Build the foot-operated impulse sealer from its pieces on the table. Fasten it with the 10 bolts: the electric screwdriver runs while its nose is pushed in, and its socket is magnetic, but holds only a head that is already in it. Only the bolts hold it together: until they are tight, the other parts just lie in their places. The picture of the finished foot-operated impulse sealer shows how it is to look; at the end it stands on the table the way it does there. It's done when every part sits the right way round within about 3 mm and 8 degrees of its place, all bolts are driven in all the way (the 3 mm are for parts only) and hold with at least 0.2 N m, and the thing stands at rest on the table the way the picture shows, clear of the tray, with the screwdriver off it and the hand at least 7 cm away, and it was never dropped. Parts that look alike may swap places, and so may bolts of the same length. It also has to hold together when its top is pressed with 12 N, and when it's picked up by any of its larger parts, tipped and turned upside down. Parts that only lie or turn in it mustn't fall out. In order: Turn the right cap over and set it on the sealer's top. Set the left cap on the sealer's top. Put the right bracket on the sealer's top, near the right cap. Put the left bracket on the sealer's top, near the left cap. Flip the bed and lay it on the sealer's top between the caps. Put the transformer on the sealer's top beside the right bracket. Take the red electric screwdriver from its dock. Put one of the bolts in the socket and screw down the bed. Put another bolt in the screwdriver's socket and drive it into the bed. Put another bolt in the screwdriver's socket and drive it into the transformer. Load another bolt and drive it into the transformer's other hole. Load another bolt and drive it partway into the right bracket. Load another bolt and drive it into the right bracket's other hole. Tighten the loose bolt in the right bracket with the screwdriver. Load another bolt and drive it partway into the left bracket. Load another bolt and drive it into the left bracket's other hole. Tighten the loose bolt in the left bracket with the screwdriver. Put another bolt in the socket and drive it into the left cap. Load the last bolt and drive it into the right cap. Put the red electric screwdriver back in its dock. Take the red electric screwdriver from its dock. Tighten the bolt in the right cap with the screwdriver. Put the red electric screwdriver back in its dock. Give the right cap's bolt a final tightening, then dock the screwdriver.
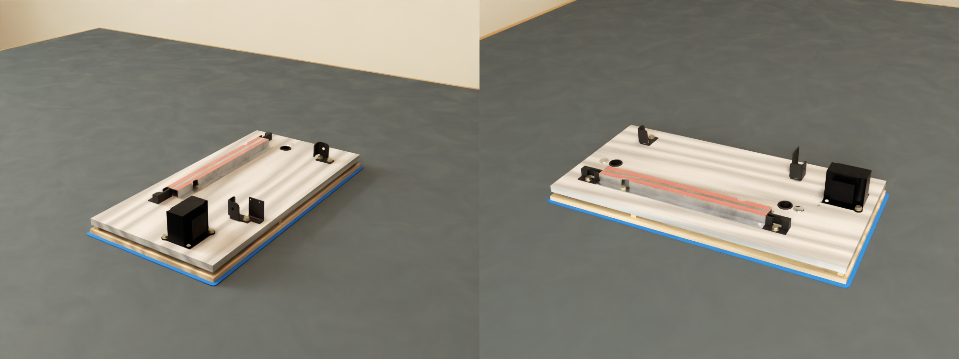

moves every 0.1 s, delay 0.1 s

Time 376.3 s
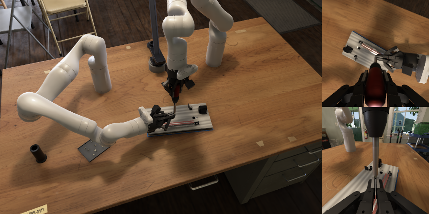C551 R513755448583524551553497415002e376704420 L512719450501600497419499441032e516629528

L501501500
L501500501
hold
R500499500 L498500501
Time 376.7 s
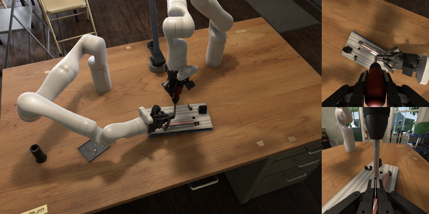C551 R513756448583525551553497415002e376704420 L512720450501600497419499441032e516629528

hold
L498500499
L500500499
L501500499
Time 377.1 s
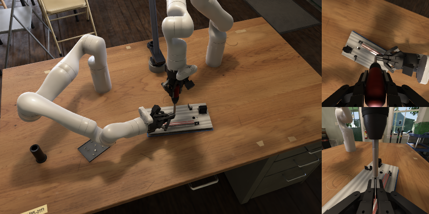C551 R513756448583525550553497415002e376704420 L511720450502600497419500441032e515630528

hold
L501500500
L500500501499496500500
L500500501499491500500
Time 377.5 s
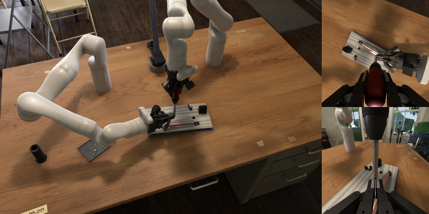C551 R513756447583525550553497415002e376704420 L512720450501600497419499441032e516630528

L499500500500487499500
L500500499500484499500
L500500499500482500500e492507499
L501501499500482500500
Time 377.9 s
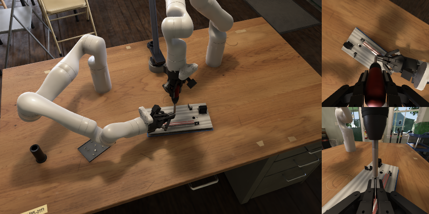C551 R513756448583525550553497415002e376704420 L511720450502600497431500428032e514631528

L500501500499482500500
L500500500499482500500
L500500500500482500500
L500500500500482499500
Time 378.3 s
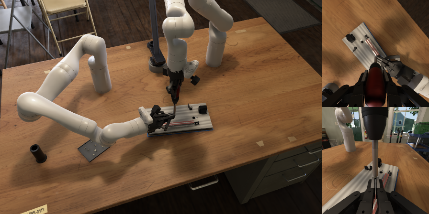C551 R513756448583525550553497415002e376704420 L512720449502600498453499412032e512633528

L500500500499482499500
L500500500499482499500e492508501
L500500500500482500500
L500500500500482500500
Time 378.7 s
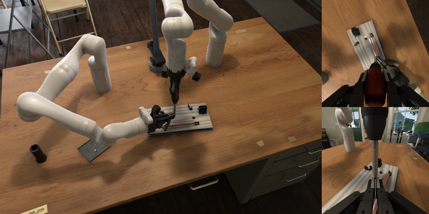C551 R513756447583525550553497415002e376704420 L512720448504600498478499402032e509635528

L500500500500482500500
L500499500500482500500
L500499500500482500500
L500499500500482500500
